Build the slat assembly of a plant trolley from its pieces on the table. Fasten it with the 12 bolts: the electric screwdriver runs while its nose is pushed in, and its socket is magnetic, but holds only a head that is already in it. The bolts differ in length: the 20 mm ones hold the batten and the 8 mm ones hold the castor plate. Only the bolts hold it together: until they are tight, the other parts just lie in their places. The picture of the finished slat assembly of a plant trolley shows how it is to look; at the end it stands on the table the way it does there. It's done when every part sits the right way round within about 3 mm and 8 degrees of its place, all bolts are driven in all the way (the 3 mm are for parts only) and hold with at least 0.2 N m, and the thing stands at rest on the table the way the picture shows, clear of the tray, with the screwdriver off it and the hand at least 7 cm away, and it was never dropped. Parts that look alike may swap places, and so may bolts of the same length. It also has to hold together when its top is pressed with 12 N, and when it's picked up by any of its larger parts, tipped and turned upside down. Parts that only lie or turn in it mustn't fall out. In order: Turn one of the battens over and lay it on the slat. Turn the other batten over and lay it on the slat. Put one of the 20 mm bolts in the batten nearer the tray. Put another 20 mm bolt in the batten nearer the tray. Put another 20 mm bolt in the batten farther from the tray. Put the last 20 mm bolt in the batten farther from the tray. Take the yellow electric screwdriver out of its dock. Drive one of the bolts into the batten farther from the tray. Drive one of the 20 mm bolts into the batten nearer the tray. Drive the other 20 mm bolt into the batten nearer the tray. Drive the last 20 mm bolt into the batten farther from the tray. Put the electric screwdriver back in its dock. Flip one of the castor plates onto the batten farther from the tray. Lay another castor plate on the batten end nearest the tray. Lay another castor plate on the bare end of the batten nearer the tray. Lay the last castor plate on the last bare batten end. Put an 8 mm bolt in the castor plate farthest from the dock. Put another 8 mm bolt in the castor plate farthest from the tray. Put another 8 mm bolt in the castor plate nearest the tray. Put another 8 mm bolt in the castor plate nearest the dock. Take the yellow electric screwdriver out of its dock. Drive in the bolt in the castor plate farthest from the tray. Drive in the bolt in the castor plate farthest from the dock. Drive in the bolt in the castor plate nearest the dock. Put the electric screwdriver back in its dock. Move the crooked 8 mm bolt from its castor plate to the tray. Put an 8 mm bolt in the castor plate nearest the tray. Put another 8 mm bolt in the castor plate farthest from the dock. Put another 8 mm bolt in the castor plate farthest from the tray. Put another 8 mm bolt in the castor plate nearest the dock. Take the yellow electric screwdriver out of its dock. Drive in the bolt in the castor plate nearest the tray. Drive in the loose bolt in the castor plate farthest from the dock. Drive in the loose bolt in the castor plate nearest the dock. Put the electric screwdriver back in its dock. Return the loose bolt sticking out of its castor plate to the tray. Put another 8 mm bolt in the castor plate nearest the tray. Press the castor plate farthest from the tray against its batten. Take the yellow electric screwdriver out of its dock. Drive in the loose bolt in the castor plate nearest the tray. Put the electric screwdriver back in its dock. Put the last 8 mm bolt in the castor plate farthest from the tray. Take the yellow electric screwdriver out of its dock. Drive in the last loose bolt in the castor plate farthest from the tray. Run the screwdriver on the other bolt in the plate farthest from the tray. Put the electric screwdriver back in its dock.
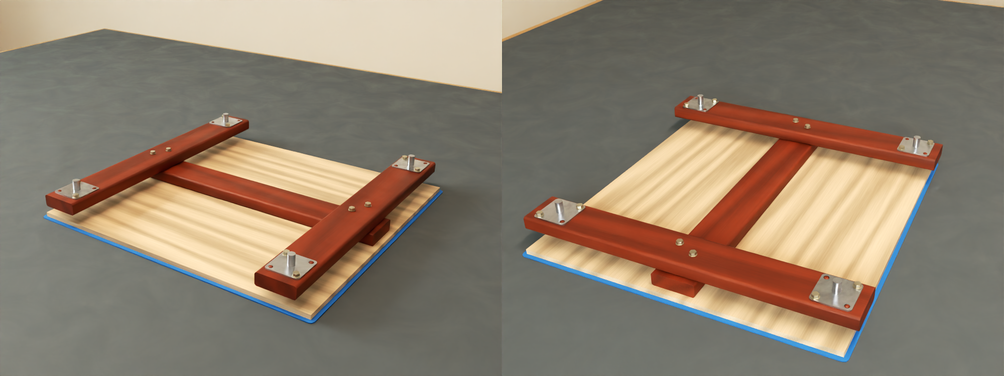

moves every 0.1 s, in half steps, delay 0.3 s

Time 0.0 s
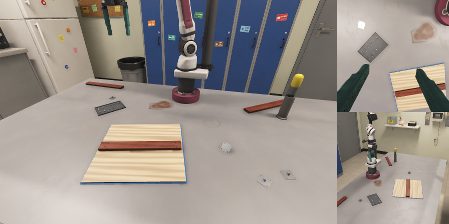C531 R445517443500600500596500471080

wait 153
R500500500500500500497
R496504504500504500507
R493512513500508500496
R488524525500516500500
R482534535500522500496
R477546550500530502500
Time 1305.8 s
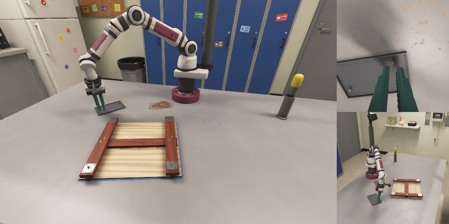C531 R410603429494598519405500469011

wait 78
R500498500
R500492500
R500484500500498500504
R500480502500492498500
R500478506502484496500
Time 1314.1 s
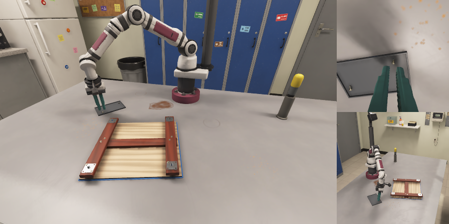C531 R410602429494598519405500469011

R503478508502474494500
R505480510499462492500
R507486512499450490500
R509492515499442488500
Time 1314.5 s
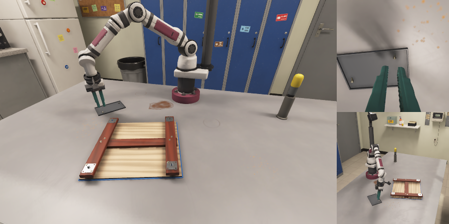C531 R410598430494598519408502461015

R509496517499440488500
R509498517499438488500
R509498515501436488500
R509498517501436488500
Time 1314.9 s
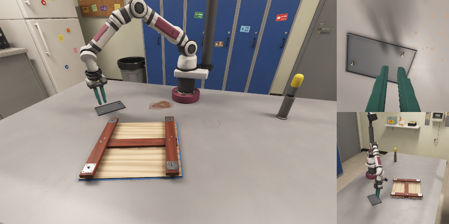C531 R412596433495599515433508426015

R509500517499436488500
R509500515499436488500
R509498515501436488500
R509498515501436488500
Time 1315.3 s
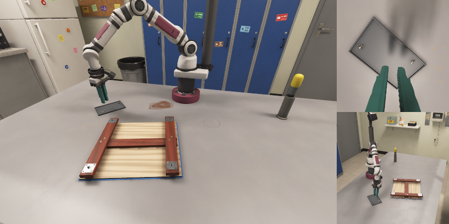C531 R414595437497599512476511404015

R509498515499436488500
R509500517499438488500
R509500517501438488500
R509500517501436488500
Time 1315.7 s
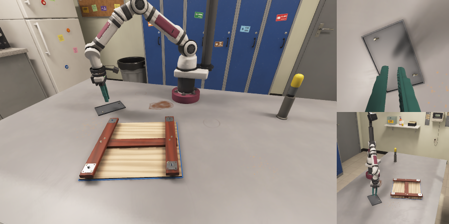C531 R416595440499599511518511402015

R511500517501436488500
R511500519499436488500
R509500519499436488500
R509502517499436488500
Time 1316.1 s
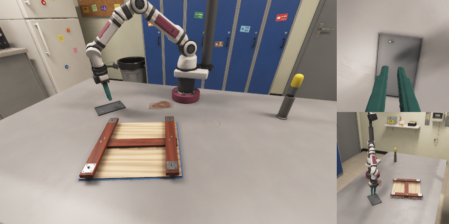C531 R418595444503599512566507425015

R509502517501436488500
R509502517501436488500
R509502517501436488500
R509502515499436488500
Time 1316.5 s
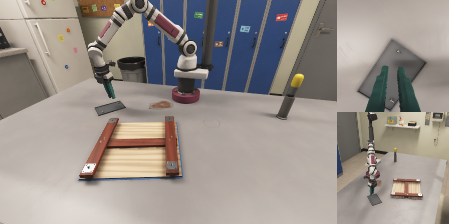C531 R420595447506599513593499464015

R507504516499438488500
R507506518499440488500
R507512516501448490500
R505518512499458492500
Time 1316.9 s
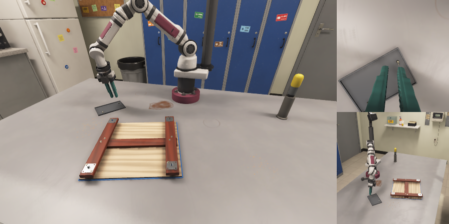C531 R422596451508598516600491505015

R503518508500470494500
R500516506500480498500
R500514502500488500500
R500510500
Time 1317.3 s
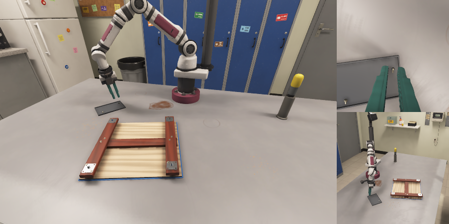C531 R423599453509598518591485539015

R500506500
hold
hold
hold
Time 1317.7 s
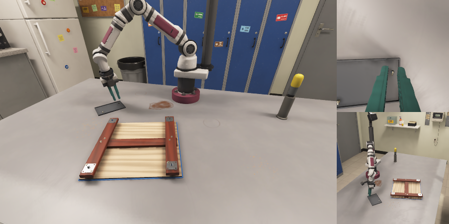C531 R423601454508598519587484546015

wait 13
R500500500500500498495
R502502500
R504506500500500500500
R504510500500500500506
R502512500
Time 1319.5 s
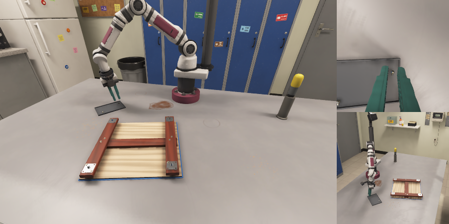C531 R423601454508598519587484546015

R502512500
R502512500
R502512500
R500510502
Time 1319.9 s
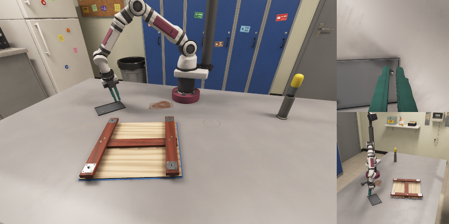C531 R424604454509598519587484546010

R500506502
R500504500
R500504498
R500504498
